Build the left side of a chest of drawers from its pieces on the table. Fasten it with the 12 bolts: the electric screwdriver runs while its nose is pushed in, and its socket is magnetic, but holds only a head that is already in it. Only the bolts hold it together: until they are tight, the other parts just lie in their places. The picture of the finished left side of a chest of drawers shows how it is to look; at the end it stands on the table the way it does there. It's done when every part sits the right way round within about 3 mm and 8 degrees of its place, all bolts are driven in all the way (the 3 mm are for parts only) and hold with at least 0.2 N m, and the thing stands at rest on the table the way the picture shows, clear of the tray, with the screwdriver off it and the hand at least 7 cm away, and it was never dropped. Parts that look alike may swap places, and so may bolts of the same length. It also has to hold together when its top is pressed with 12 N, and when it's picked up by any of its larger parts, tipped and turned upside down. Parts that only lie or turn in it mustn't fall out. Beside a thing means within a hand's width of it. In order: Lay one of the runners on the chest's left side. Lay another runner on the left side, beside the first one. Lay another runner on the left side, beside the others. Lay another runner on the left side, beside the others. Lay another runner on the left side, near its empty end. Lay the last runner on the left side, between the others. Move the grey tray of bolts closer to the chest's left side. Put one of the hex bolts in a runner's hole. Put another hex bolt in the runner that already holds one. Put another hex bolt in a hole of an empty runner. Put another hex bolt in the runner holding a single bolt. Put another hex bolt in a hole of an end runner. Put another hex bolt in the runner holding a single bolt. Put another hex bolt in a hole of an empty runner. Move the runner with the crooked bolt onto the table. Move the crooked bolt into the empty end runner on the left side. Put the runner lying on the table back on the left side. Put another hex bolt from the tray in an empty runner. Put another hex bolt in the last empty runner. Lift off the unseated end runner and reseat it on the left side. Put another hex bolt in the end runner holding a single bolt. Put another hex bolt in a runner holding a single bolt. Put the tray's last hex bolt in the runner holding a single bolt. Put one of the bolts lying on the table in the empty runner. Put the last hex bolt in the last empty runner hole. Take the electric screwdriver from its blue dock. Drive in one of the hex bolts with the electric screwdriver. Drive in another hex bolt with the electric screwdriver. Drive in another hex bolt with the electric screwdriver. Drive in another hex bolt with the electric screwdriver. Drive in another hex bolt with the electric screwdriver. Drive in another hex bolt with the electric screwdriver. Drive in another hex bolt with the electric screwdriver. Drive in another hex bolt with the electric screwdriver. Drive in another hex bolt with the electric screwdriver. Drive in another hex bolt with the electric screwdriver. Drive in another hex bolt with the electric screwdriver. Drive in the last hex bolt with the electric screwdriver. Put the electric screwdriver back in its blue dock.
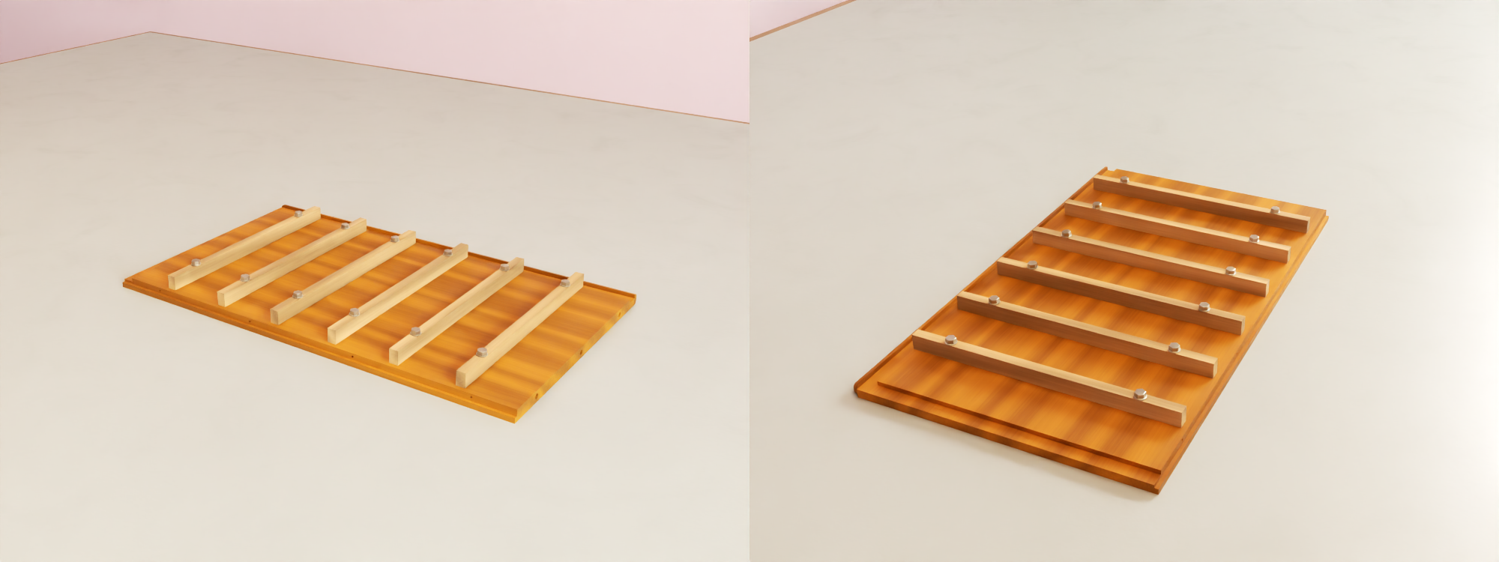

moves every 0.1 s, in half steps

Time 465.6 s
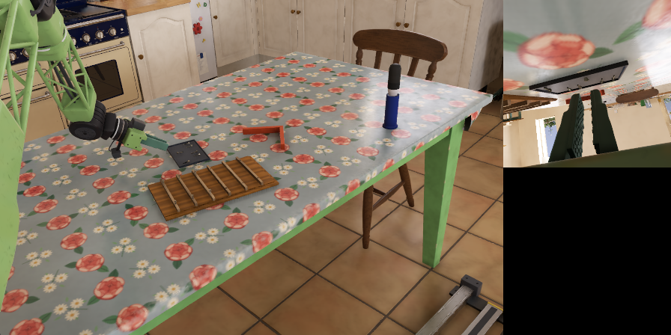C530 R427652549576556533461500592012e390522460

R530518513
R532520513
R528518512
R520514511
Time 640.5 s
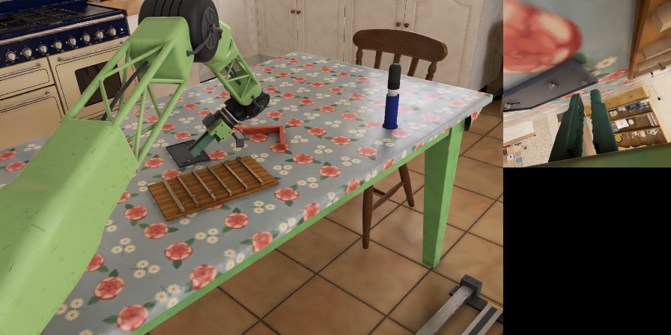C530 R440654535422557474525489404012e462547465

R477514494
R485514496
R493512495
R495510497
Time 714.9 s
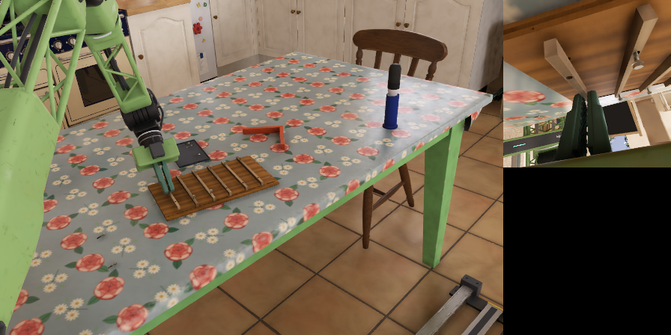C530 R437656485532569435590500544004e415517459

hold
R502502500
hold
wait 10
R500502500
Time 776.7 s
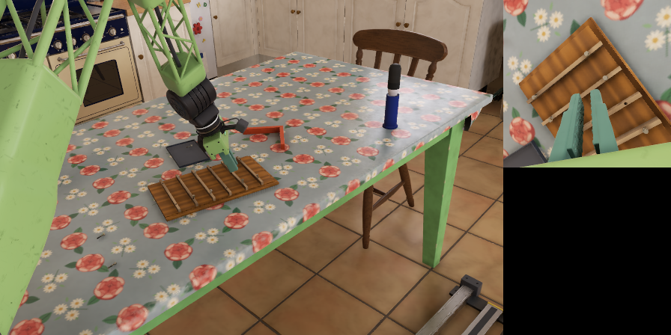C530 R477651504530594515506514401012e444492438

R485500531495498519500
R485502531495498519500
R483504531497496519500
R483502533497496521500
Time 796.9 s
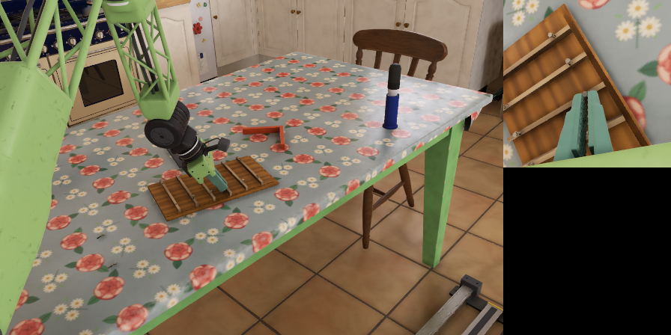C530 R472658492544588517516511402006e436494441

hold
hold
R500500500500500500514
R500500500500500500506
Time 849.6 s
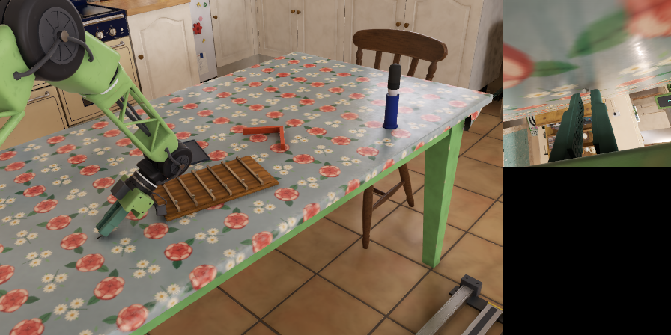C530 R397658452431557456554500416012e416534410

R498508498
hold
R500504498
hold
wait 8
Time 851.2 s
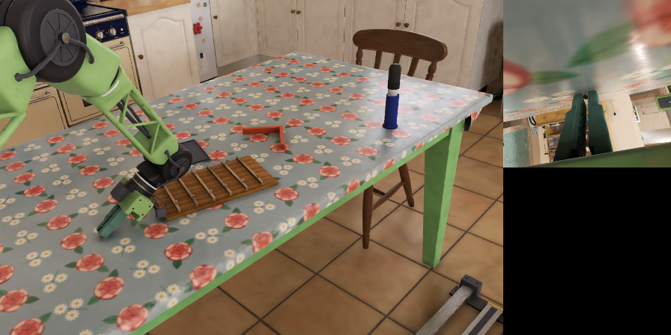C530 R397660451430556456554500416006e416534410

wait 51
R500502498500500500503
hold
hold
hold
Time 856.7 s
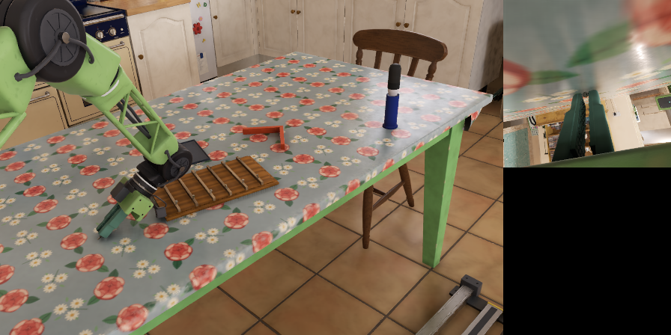C530 R397660451430556456553500415007e416534410

hold
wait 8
R500502498500500500495
hold
hold
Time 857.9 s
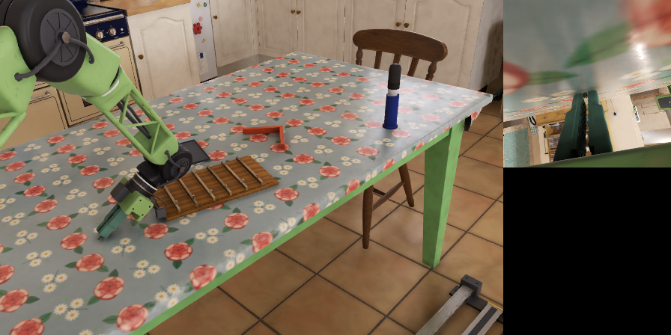C530 R397660451430556456553500415006e416534410

hold
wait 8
R498500500
R498496500
R498486500
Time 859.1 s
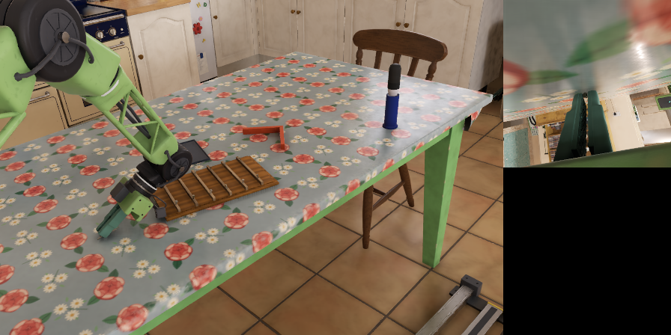C530 R397659451430556456553500415005e416534410

R500474502
R503466504500500498500
R506464509503500493500
R508468515506502489500
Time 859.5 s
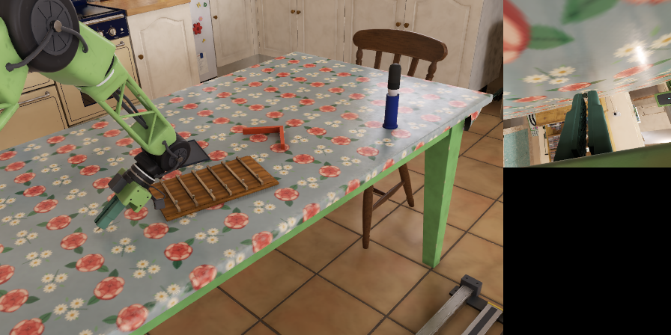C530 R397653452431558456553500415005e415529408

R516476524509504480500
R521488531512504476500
R522496539516504471500
R523498545519506467500
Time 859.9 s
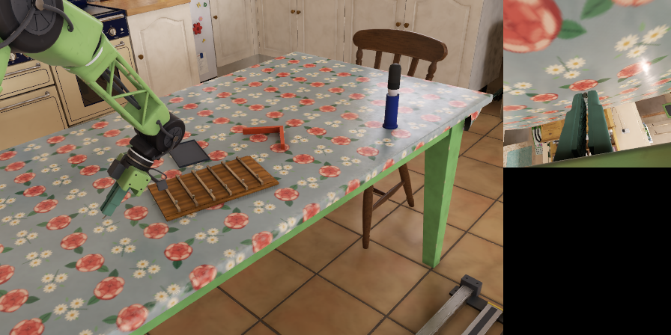C530 R401650458441572464551498414005e412521405

R526500547519506465500
R528498546519506467500
R530500546519506467500
R530500546519506465500
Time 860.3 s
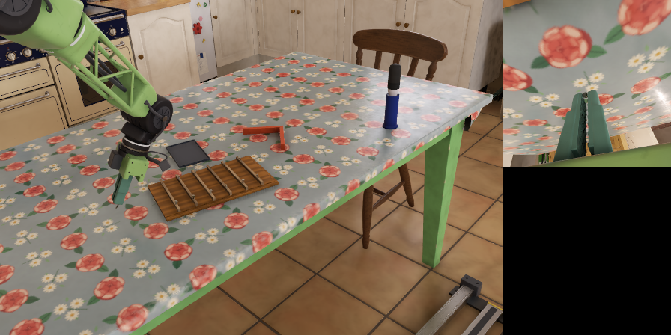C530 R407650468459588477546498411005e408514402

R528500546519506465500
R526502547519506467500
R528502546517506467500
R530500546517506465500
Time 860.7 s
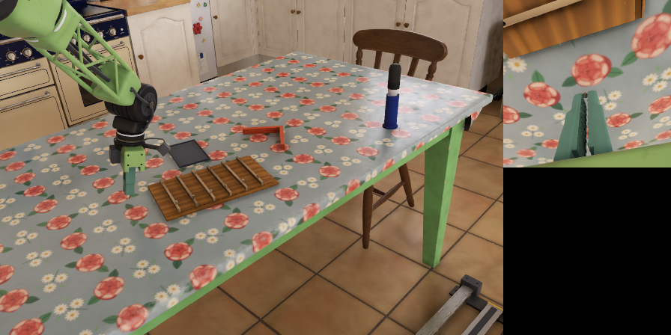C530 R413650478481598490542499409005e402511401

R530498548519506465500
R530498548519506467500
R530500548519506467500
R528502546519506465500
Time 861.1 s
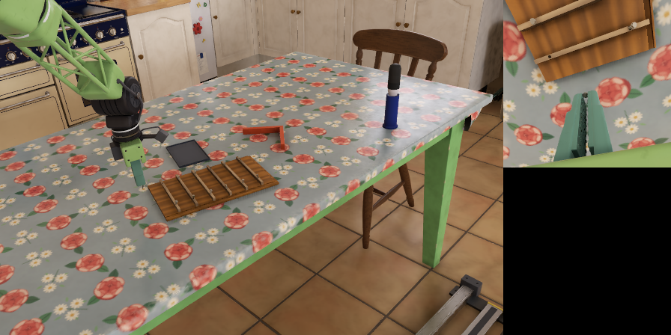C530 R418649487502600502538501408005e396509402

R525500545519506465500
R527498544519506467500
R529500542517504469500
R524504539516504471500
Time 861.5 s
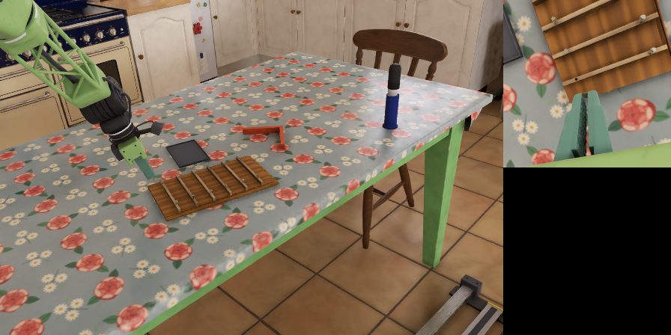C530 R425649497528595515534505406005e391511404

R521510531512504476500
R516516522509504482500
R508520511
R503520504501500496500
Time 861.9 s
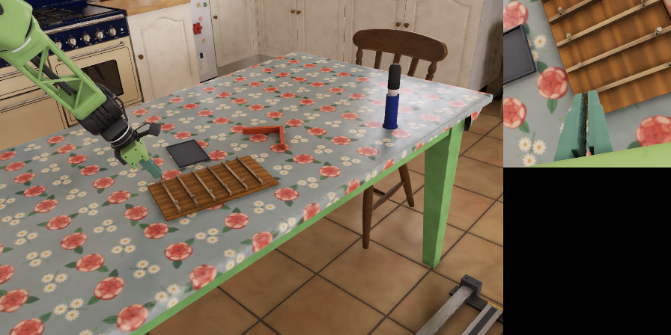C530 R428652502540589521533507406005e389516407

R502514500
R502512498
hold
hold
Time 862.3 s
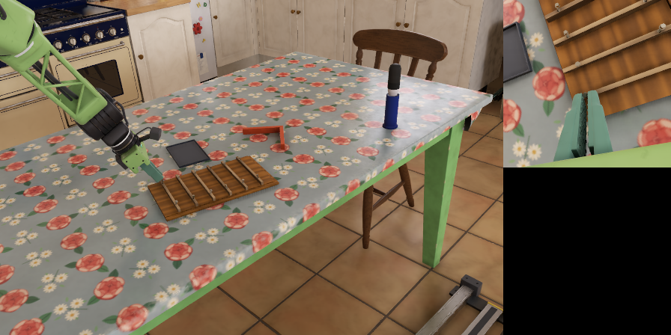C530 R429654502541589521533507406005e389517408

hold
hold
R500502500
hold
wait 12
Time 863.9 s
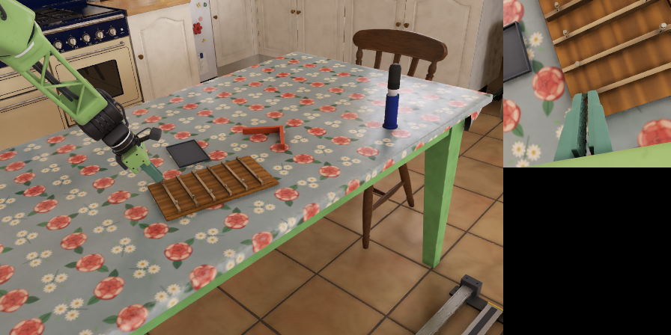C530 R429655502541589521533507406005e389517408

R500500502506500501500
R499500504517500503500
R499498504523500504500
R496498503525500506500
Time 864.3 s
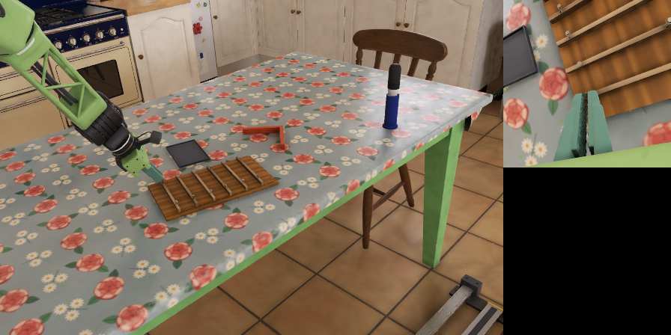C530 R428655503539586531533519407005e389515407

R496500503525500506500
R498498502523500506500
R498500502519500505500
R500500502515500504500
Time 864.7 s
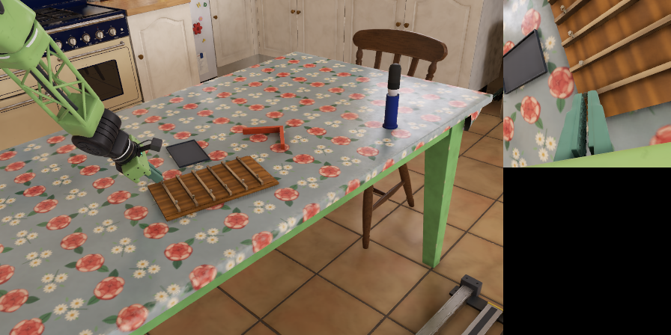C530 R428655503536582545532535412005e391512405

R498500502513500504500
hold
hold
hold
hold
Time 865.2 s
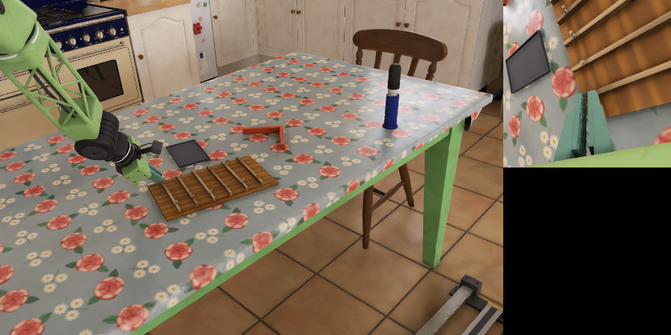C530 R428654504535580548531539413005e392512404

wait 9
R500502500
R500504500
R500506500
R500506500
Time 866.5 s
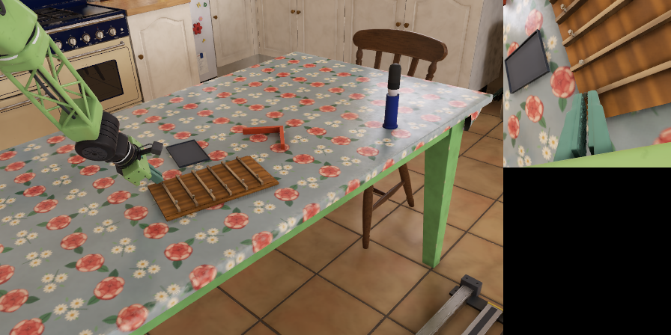C530 R428655504535580548531539413005e392512405

R500506500
R500506500
hold
R500502500
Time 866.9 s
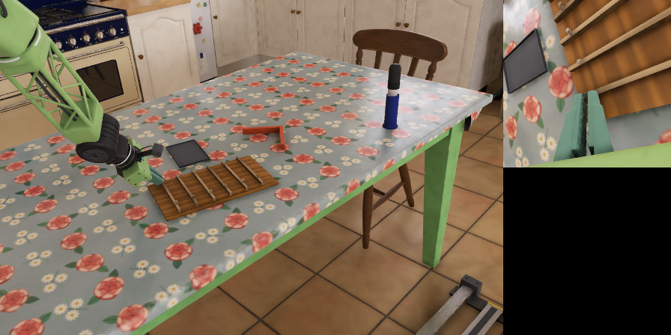C530 R428656504535580548531539413005e392513405

R500502500
R500504500
R500504500
R500504500
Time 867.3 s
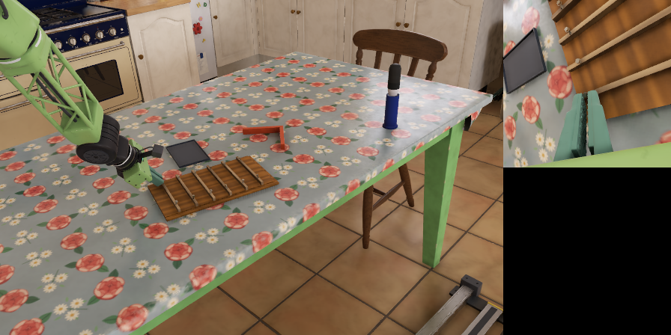C530 R428657504535580548531539413005e392514405

R500504500
R500504500
hold
R500504500
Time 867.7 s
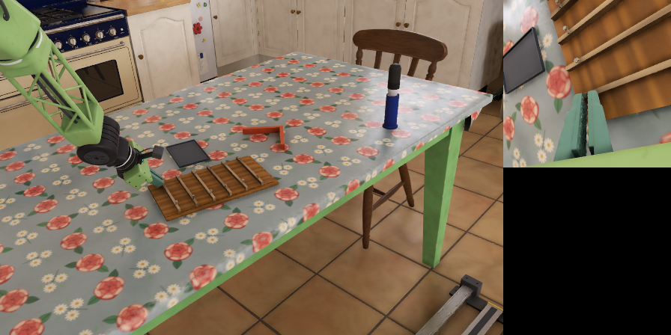C530 R428658504535580548531539413005e392514406

R500504500
R500504500
R500506500
hold
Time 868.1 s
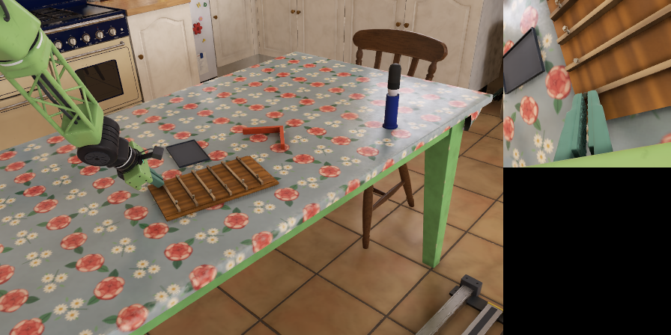C530 R428658504535580549531539413005e392515406

R500508500
hold
hold
hold
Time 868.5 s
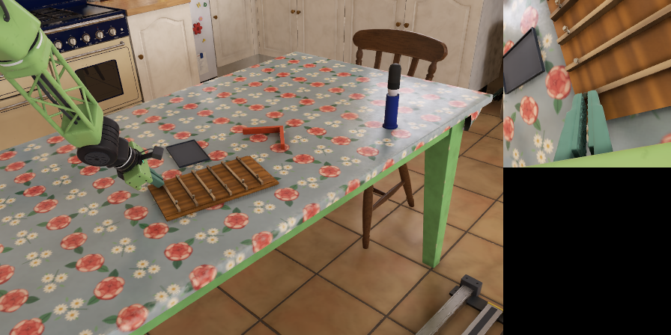C530 R428658504535580549531539413005e392515406

R502508500
R500508500
hold
hold
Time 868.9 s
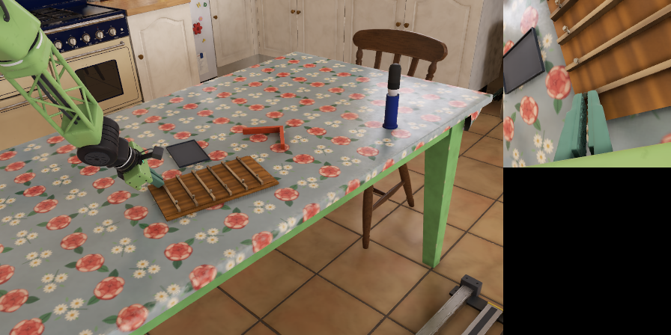C530 R428658504535580549531539413005e392515406

hold
hold
hold
hold
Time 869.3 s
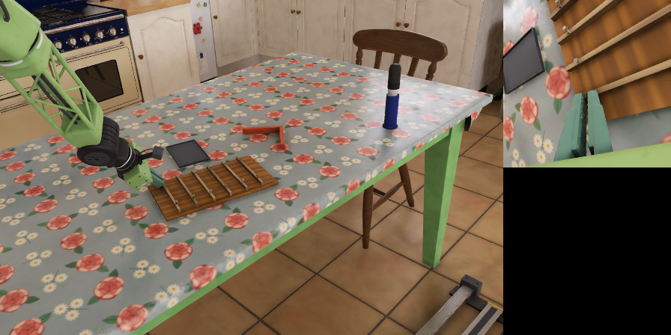C530 R428658504535580549531539413005e392515406

hold
hold
hold
hold
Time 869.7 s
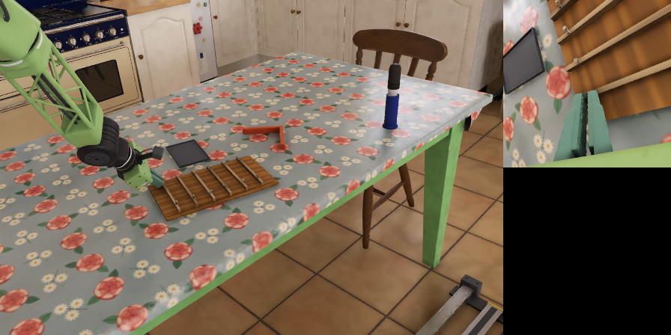C530 R428658504535580549531539413005e392515406

hold
hold
hold
hold
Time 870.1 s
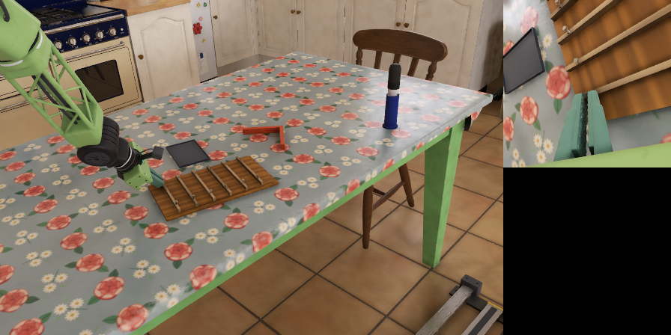C530 R428658504535580549531539413005e392515406

hold
hold
hold
hold
